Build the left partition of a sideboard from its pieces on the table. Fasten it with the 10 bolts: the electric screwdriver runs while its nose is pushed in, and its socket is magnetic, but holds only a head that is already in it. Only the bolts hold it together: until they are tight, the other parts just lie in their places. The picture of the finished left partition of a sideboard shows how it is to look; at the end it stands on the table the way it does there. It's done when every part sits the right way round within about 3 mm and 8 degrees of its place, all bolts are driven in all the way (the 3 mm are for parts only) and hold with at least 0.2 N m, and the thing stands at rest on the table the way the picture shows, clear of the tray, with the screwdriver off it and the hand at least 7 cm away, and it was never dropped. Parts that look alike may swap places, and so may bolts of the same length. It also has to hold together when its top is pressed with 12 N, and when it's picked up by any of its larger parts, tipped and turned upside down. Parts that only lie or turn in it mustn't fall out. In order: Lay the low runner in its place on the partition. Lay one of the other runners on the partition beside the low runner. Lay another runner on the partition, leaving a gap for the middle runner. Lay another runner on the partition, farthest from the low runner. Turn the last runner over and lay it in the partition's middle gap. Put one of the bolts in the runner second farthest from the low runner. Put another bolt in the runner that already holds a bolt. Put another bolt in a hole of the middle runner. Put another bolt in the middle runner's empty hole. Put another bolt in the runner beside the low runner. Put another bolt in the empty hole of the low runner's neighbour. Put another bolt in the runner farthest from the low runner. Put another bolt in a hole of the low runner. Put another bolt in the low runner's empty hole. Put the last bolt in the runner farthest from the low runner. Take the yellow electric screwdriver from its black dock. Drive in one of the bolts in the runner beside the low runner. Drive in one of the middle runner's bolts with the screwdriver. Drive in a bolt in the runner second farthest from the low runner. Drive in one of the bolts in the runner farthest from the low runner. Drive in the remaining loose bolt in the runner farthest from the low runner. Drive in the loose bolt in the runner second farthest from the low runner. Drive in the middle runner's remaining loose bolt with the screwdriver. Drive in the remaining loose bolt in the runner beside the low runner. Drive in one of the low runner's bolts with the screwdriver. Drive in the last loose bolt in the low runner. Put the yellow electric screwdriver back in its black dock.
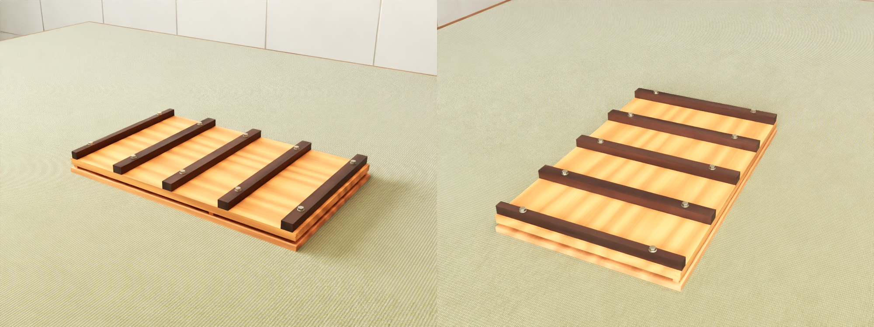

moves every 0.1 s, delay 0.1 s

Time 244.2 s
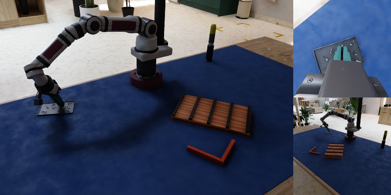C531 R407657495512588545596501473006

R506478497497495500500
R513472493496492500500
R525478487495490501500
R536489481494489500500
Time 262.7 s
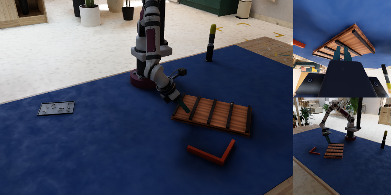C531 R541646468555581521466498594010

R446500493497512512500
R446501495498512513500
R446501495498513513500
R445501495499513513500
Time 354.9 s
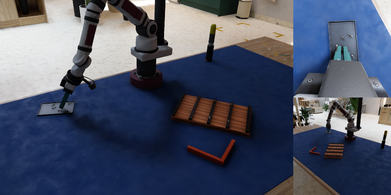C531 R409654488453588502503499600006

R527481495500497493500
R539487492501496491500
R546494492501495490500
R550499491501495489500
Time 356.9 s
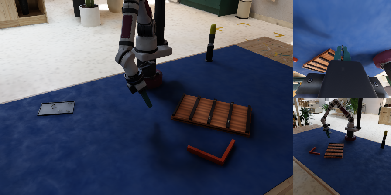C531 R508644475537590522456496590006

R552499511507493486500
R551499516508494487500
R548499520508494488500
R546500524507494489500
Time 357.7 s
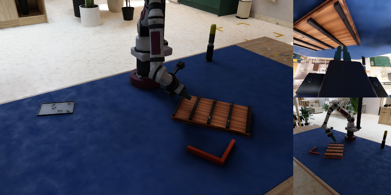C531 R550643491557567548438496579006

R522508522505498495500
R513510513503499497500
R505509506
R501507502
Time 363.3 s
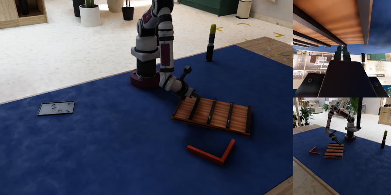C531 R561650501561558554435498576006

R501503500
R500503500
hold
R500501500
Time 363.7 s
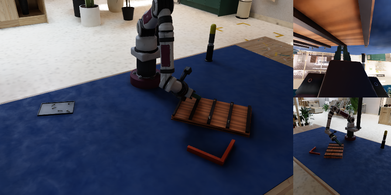C531 R561651501561558554435498576006

hold
hold
hold
hold
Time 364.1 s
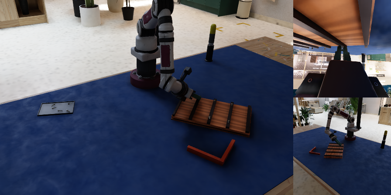C531 R561651501561558554435498576006

hold
hold
hold
R500500500500500500514
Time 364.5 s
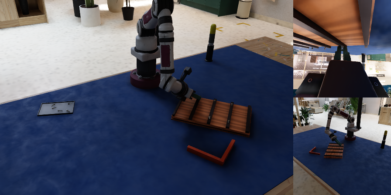C531 R561651501561558554435498576006

R500500500500500500504
hold
hold
hold
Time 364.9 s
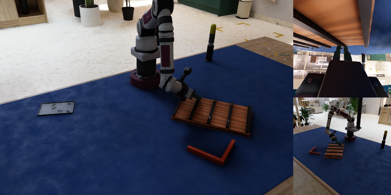C531 R561651501561558554435498576010

hold
hold
hold
hold
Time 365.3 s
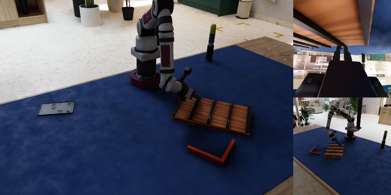C531 R561651501561558554435498576010

hold
hold
hold
hold
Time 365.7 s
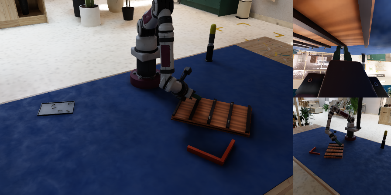C531 R561651501561558554435498576010

hold
hold
hold
hold
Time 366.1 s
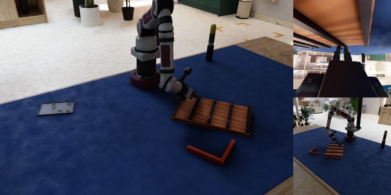C531 R561651501561558554435498576010

hold
hold
hold
hold
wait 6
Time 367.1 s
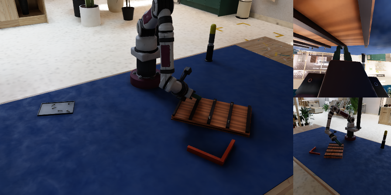C531 R561651501561558554435498576010

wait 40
R499498499
R497494498
R492490493499499501500
R481491483497499503500
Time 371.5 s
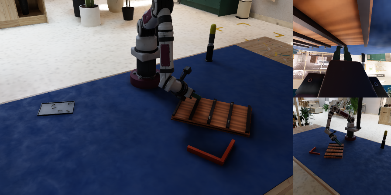C531 R560649501561558554435498576010

R470494474496498505500
R463497469495497506500
R459499467493497507500
R455501469492497509500
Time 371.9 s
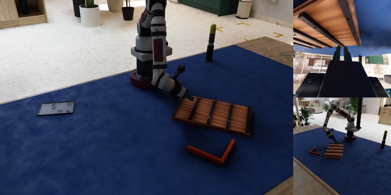C531 R549646491556565552433499574010

R453501473492497510500
R450501477491496510500
R448501481490496510500
R447501486490496510500
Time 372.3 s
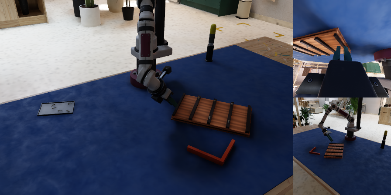C531 R528646479545577545430499571010

R447501490490495510500
R446501494489495511500
R446501498489496511500
R446500502489496511500
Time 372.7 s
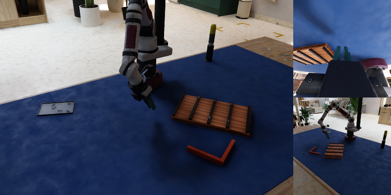C531 R505647474531588535426500567010

R445500505489495511500
R446500506488495511500
R446500507488495511500
R447500508489496511500
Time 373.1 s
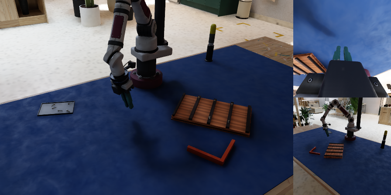C531 R482647475516597520422500563010

R447500509489496510500
R447500509488495510500
R447500509488496510500
R448499510489496510500
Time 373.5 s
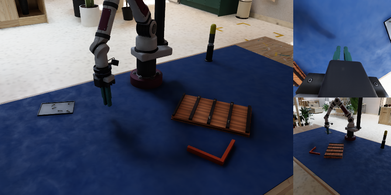C531 R459647479503600502418501558010

R449499511490496509500
R452500511490497508500
R455500511491497507500
R459500511492497507500
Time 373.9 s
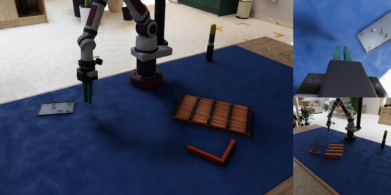C531 R437646483492599486416501554010

R463500511493498506500
R466501510494499505500
R466501509494498505500
R464500510494498505500
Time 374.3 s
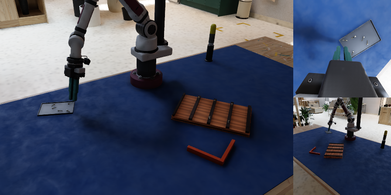C531 R421646487486596474414501551010

R462500511494498504500
R460502512493498504500
R462504511493499504500
R474509507495499504500
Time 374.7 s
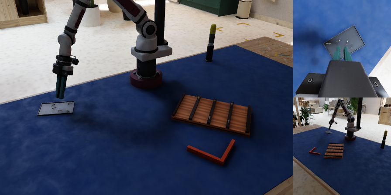C531 R404647492482592464412501547010

R486512504
R494509502499500502500
R498505500
hold
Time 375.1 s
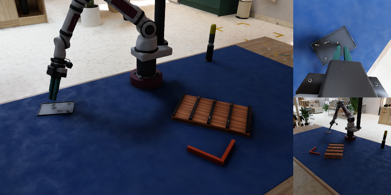C531 R397651494479589460411500546010

hold
R500500500
hold
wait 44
R500502501
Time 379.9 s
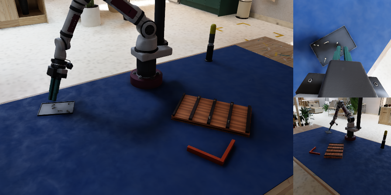C531 R397651494478589459411500546010

R501504501499501500500
R501508501
R501511501500501500500
R500511501500501500500
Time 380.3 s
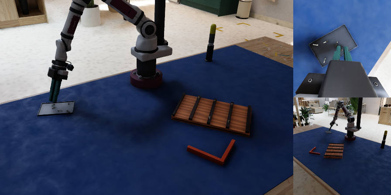C531 R397654495478588459412500547010

R500509500
R500506500
R500503500
R500502500
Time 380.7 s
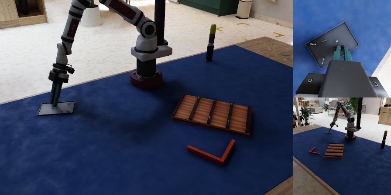C531 R397657495478588459412500548010

hold
hold
R500501500500500500490
hold
hold
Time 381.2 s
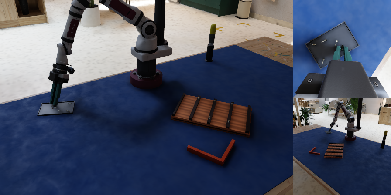C531 R397657495477588459412500548010

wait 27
R500500500
R500496500500501500500
R501489499499502500500
R507479497496504498500
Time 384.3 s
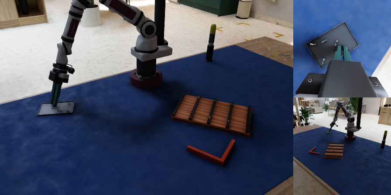C531 R397657495477588459413500549006

R515472495494507496500
R530478491494508492500
R543490487494508487500
R550498485494509483500
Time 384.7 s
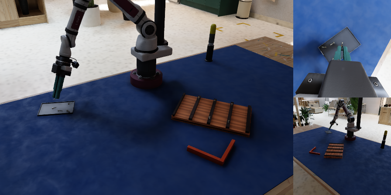C531 R404647492478587455418508556006

R552500485494509482500
R551499484495510481500
R551499484496510480500
R552500484496510479500
